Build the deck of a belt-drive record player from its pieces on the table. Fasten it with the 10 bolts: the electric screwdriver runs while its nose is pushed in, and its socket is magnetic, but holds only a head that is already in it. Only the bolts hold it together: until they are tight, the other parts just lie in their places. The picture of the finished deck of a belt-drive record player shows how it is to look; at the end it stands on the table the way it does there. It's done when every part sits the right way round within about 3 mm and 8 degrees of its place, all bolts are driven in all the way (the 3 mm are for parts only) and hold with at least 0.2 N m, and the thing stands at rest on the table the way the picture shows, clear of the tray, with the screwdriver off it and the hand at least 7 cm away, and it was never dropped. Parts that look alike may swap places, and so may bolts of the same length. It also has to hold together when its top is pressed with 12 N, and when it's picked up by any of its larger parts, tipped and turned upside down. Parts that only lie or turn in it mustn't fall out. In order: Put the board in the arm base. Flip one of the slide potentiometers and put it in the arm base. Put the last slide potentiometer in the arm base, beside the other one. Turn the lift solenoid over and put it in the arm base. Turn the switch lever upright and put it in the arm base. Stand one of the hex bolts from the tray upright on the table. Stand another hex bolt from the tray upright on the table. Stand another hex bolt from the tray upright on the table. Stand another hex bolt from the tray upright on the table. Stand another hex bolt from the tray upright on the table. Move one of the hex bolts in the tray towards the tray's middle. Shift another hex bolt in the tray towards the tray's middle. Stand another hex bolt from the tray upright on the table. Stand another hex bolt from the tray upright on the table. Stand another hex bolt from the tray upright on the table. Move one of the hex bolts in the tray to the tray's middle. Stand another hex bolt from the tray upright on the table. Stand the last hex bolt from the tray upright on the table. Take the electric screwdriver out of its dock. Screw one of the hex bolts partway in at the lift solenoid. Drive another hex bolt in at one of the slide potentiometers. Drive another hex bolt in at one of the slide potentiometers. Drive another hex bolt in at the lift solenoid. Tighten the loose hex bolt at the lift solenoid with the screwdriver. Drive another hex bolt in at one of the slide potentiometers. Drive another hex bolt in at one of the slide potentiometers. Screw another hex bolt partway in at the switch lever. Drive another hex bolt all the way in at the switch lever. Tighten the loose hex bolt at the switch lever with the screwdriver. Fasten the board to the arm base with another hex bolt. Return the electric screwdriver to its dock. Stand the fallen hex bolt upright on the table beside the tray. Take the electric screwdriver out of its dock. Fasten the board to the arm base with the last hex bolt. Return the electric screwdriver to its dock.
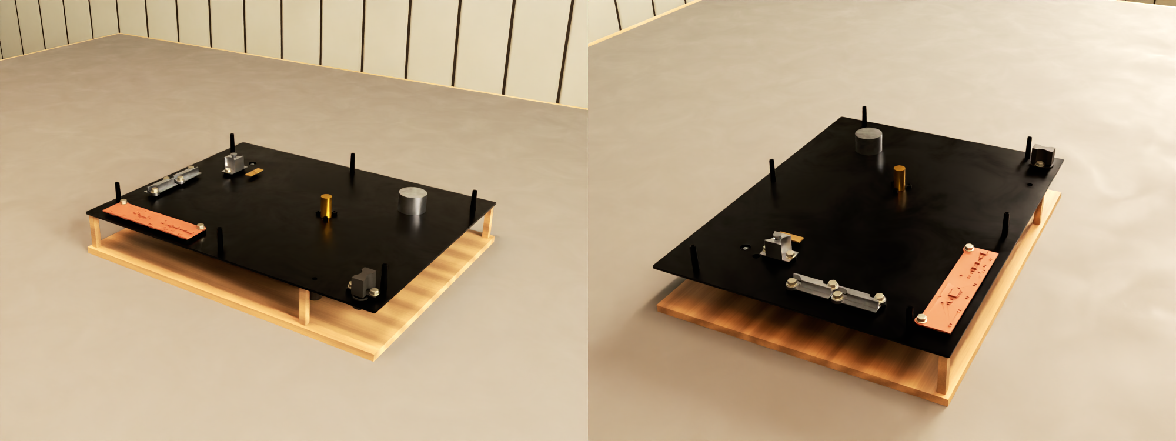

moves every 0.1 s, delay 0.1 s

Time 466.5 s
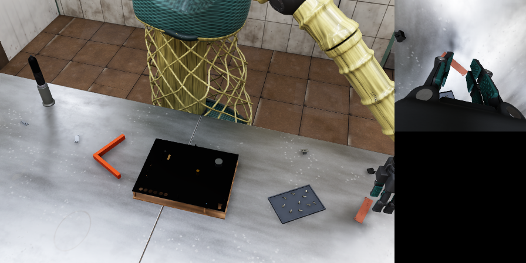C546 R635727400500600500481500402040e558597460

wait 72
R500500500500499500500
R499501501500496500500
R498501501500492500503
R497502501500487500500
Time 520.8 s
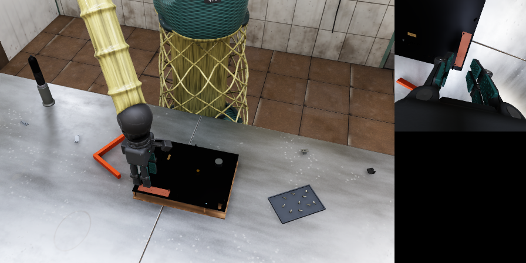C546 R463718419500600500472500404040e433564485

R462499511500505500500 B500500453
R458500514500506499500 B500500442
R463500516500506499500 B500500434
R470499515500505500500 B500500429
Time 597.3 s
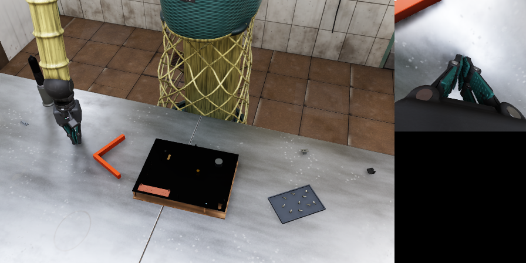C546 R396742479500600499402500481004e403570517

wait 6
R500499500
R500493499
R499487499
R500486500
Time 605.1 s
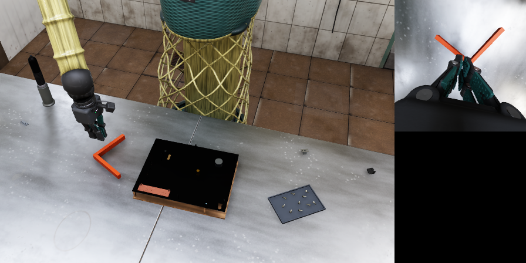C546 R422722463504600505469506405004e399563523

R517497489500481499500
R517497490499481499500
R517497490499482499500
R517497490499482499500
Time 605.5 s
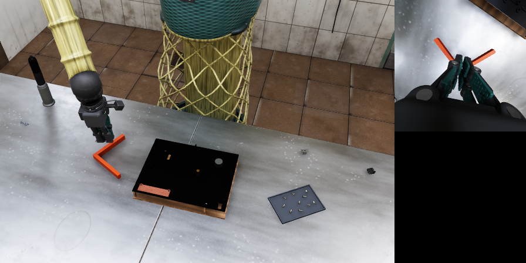C546 R429721459504600505497505400004e398566522

R517498490500481499500
R517498490499481499500
R517498490499481499500
R517498490499481499500
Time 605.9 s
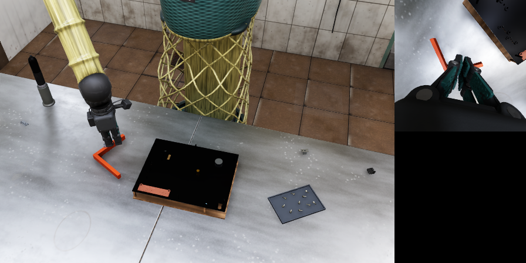C546 R436720454504600506525504403004e398569520

R517499490499482500500
R516500490499482500500
R517501490499481500500
R517501490499481499500
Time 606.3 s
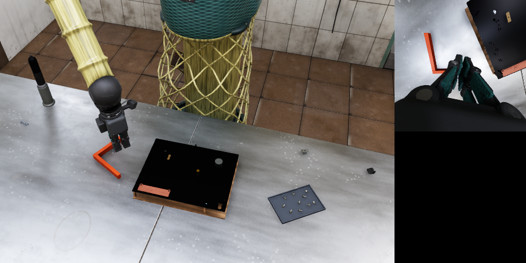C546 R443720450503600506551503414004e399573517

R517501490498481500500
R517501490498481500500e503511493
R518502490499481500500
R518502489499481500500
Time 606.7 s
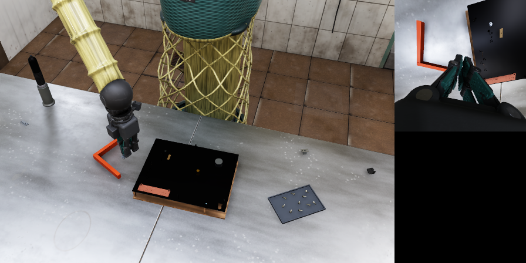C546 R451720446501600504573502432004e401577514

R518503489498482500500
R519504489498482500500
R519506490498482500500
R517508491498483501500
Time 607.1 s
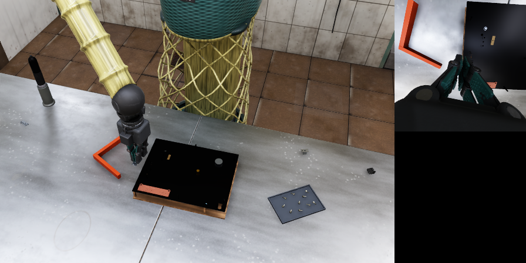C546 R458722441500600503589501454004e404582510

R513508493499487501500
R509508494499491500500
R506509496499494500500
R504509498500496500500
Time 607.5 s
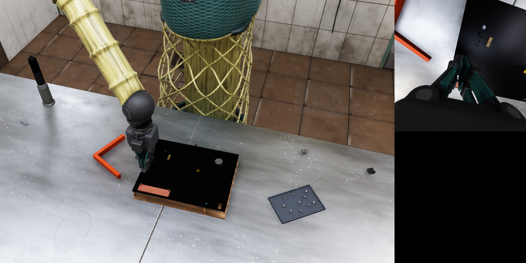C546 R463726438499600501596501471004e407587507

R502505499500498500500
hold
hold
hold
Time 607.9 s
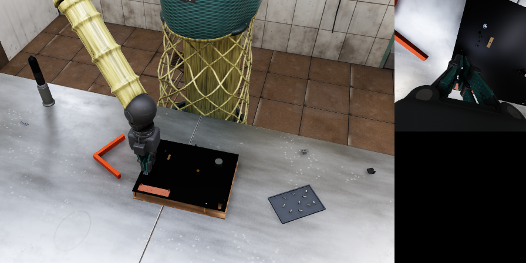C546 R464728437499600501596501473004e408589505

hold
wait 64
R499502502499499498500
R498503503498499496500
R498504503497499495500
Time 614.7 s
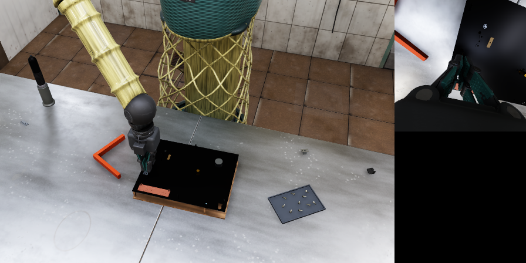C546 R464728438500600500597500474004e407589506

R498504502498500494500
R499504501498500495500
R500503501499500497500
hold
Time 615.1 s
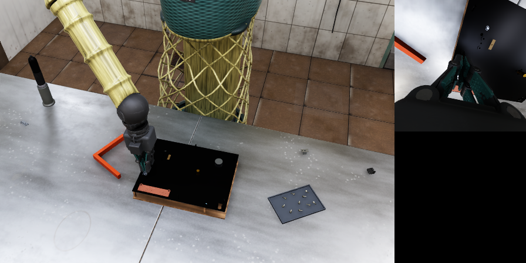C546 R463730438508600497596492475004e401591508

R500501500
hold
R500501500
R500501500
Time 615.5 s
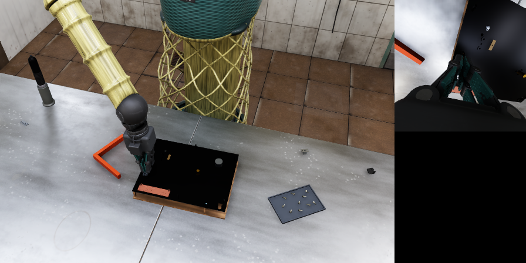C546 R463730439508600497596491475004e401591508

R501502500
hold
R500500500
hold
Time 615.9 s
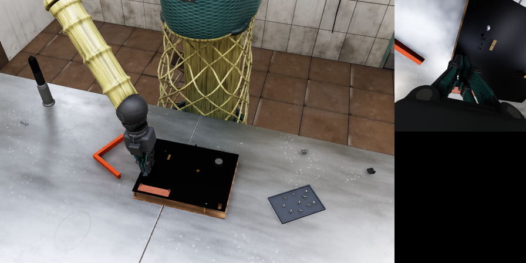C546 R463731439508600497596491475004e401592508

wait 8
R501500500
hold
R502501500
hold
hold
R501501499
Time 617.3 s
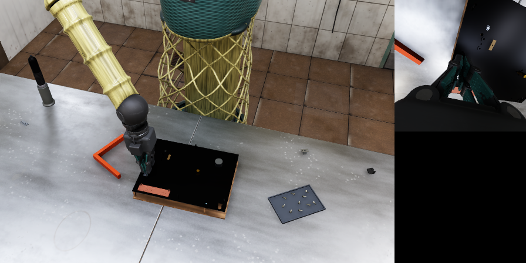C546 R463731438508600497596491475004e401591507

hold
hold
R501501500
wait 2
R502501500
hold
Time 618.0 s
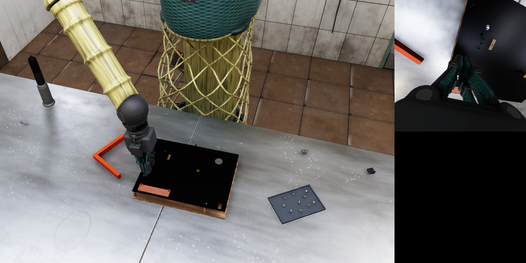C546 R463731438508600497596491475004e401592507

hold
hold
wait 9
R502500499500500501500
R502501499501500503500
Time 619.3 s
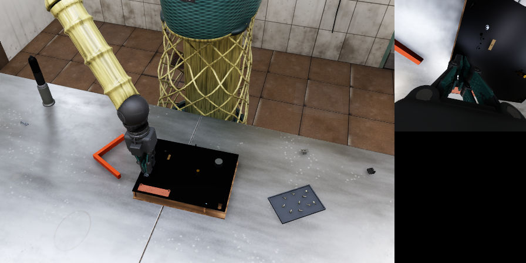C546 R464731438508600497596491475004e402592507

R502501499501500505500
R502500499501500505500
R502500498501500504500
R502500498501500503500
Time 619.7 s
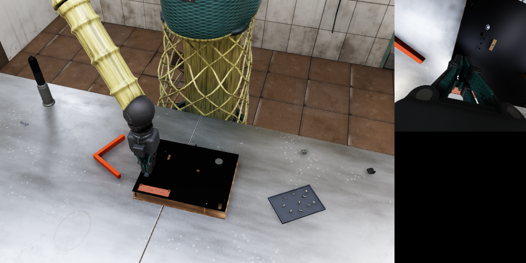C546 R464731438501600499597499474004e407590505

R501501498500500502500
hold
hold
R501500499500499500500
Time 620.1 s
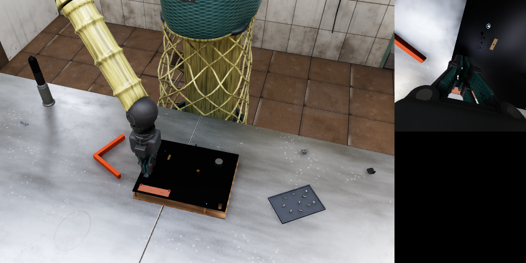C546 R464731438498600499597502474004e410590504

R501500498
hold
R501501499
R500500500
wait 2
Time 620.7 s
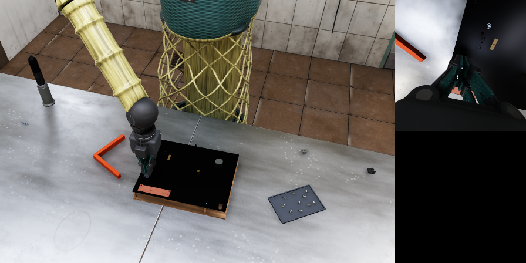C546 R464731437498600499597502475004e410590504

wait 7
R501500500500500500514
R501500500500500500507
hold
hold
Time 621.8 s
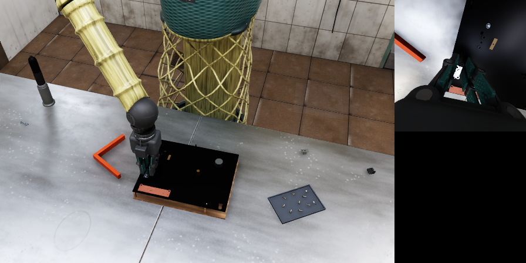C546 R464731437498600499597502475020e410590504

hold
R500498500
R499495500
R499490500
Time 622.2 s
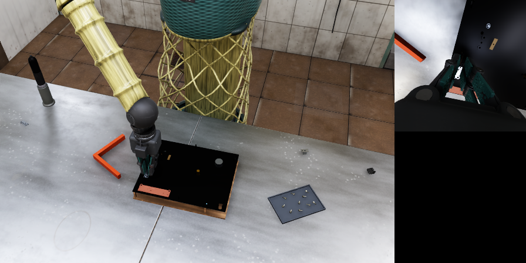C546 R464731437498600499597502475013e410590504

R500486500500500500527
R500486500
R500488500
R500493500
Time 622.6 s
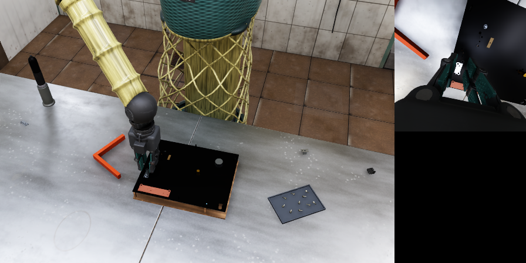C546 R464726437498600499597501475039e409586506

hold
hold
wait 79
R498497501500501500500
R493491504500504500500
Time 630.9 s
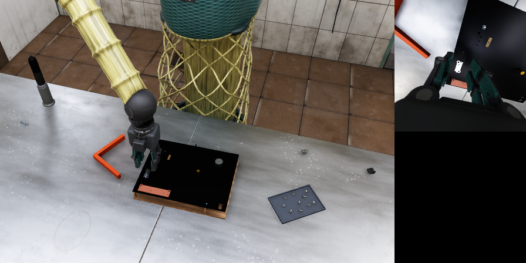C546 R464724437498600499597502475040e409585506

R484486509500508500500
R473485515500512500500
R466487519500515500500
R462491521500518500500e477482520
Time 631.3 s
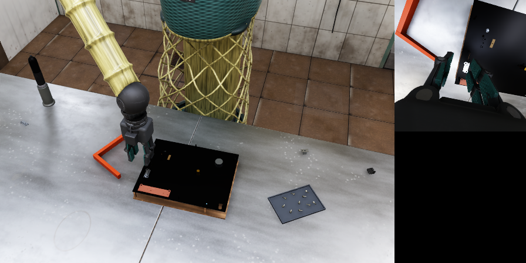C546 R457720441498600499593501464040e405579511

R461494522500518500500
R460496522500518500500
R460496521501518500500
R461498521501518500500
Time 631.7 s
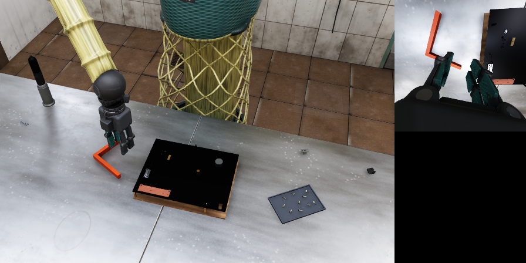C546 R441717450498600499581501441040e396571519

R461499521500518500500
R461499522500518500500
R460499522501518500500
R460501522501518500500e481493519
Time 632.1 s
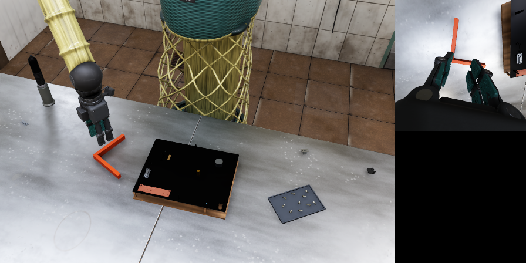C546 R424716459499600499562500422040e389566528

R460502521500518500500
R460503521500518500500
R461503522500518500500
R461503522500518500500
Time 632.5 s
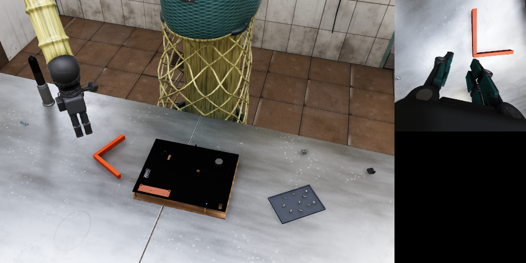C546 R406717469500600500539500408040e381563536

R461504521501518500500
R461506521501519500500
R461506521500518501500e486499515
R462506522500518501500
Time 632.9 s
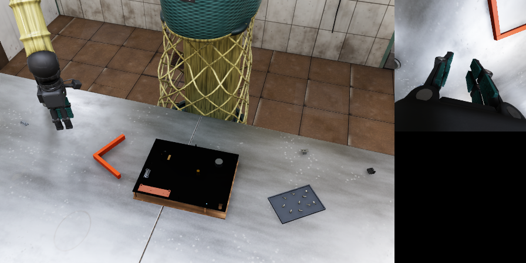C546 R390719478500600500512500401040e374561543

R463506523500518500500
R461508522500518500500
R461509520500518501500
R462512519500517501500
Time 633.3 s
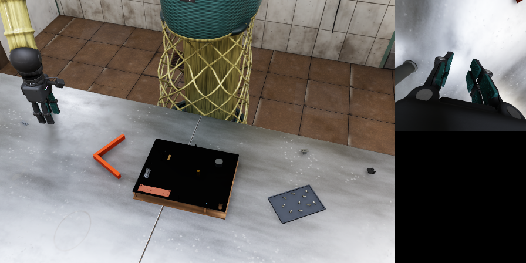C546 R373722488501600500485500401040e367562551

R466513518500516500500
R473513515500512500500
R482512511500508501500
R490511507500505501500
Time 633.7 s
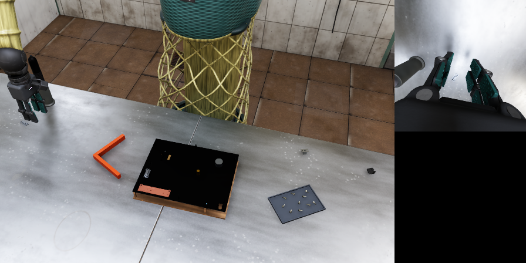C546 R358728495501600500463500407040e362565555

R496508503500503501500
R498504501
hold
hold
